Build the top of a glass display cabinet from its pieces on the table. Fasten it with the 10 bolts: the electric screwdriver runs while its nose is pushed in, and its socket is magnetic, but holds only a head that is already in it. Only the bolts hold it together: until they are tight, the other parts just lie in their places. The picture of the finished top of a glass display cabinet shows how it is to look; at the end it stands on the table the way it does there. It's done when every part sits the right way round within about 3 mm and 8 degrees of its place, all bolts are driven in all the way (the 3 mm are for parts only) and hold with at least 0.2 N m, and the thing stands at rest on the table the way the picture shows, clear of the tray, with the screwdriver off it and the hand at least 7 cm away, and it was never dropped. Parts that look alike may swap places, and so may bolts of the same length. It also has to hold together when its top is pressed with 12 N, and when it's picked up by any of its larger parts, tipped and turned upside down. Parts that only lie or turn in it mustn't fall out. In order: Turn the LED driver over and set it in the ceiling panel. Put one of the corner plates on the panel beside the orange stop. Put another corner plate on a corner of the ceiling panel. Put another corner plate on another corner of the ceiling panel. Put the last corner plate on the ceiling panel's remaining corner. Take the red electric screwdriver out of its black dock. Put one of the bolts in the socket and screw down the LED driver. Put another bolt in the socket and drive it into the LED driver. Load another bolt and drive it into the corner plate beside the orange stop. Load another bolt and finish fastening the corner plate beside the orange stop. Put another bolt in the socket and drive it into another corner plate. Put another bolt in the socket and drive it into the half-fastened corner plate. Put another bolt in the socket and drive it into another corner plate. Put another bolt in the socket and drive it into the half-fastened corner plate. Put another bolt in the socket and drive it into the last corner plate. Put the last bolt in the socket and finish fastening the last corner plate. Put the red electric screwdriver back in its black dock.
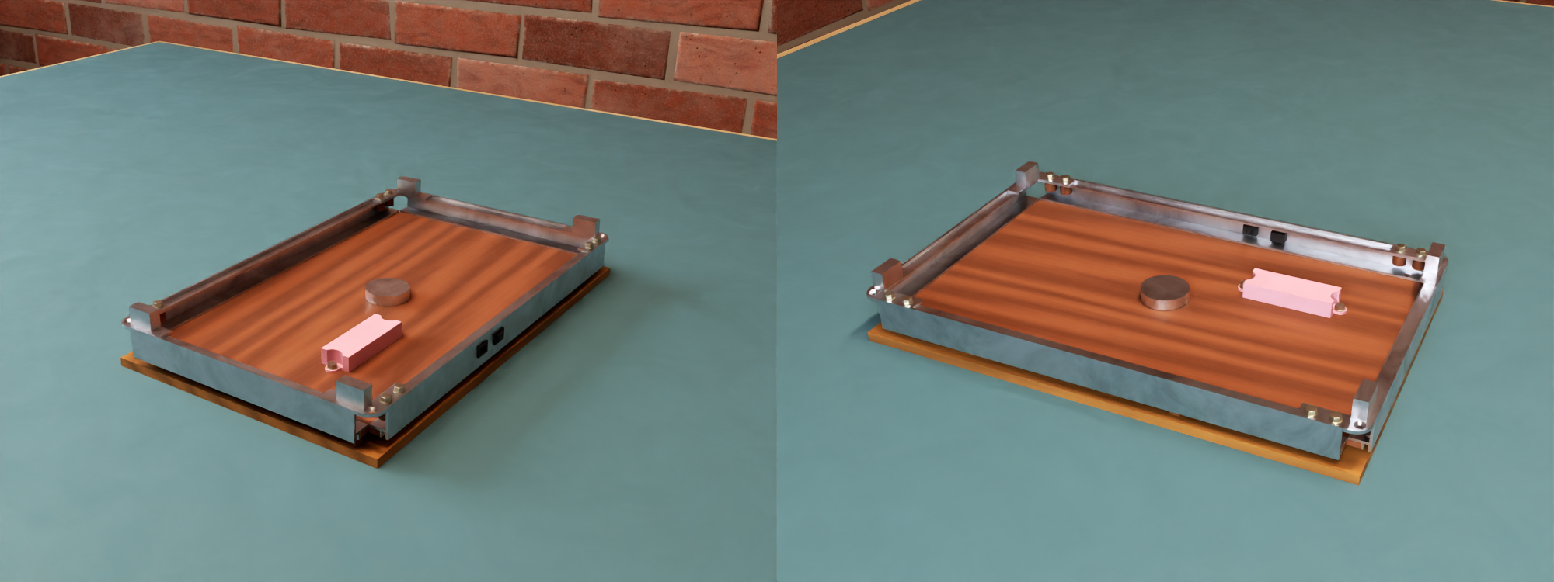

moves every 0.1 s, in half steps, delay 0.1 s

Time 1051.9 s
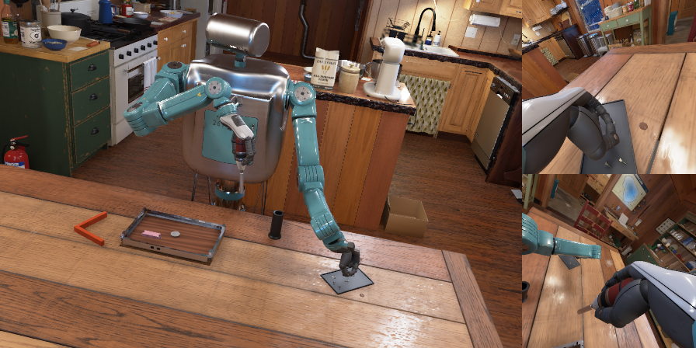C526 R506644566509599494566489426025t515525624i524566625m506566624e420634597 L600717535515593468430487430000t518461606i519449608m507455563e568675607

R510522496496504493500 L468458515466560534500
R507520496 L451458520460568539500e530540602
R504512499499500499500 L435462524460572542500
L425468525460574542500
L418474528462572542500
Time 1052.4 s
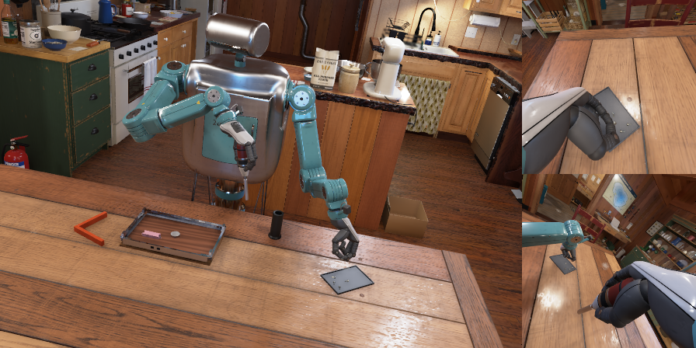C526 R508648566514599491563484424025t515525624i524566625m506566624e420638598 L586706539460575447417446487000t518461606i519449607m507455563e574685632

L415478531464570541500
L412482528464568541500
L409484528467566541500
L407486528470564541500
L405486526470564541500
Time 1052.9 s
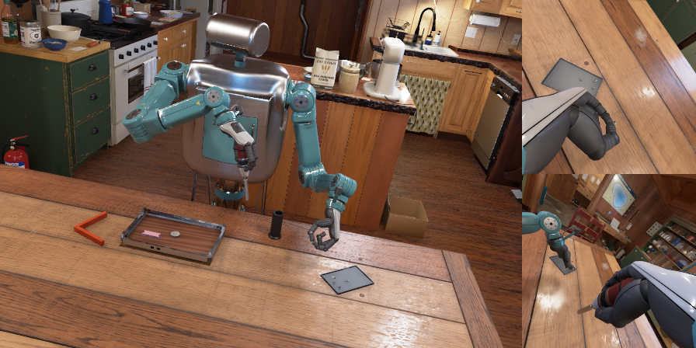C526 R508648566515599491563484424025t515525624i524566625m506566624e420638598 L563700547415541467448429546000t519461606i519449607m507455563e575687643

L401484525470566541500i501504498
L400484526468566542500t500495498
L400484526469566544500
L400480523468568545500
L404476519468568545500e483486418
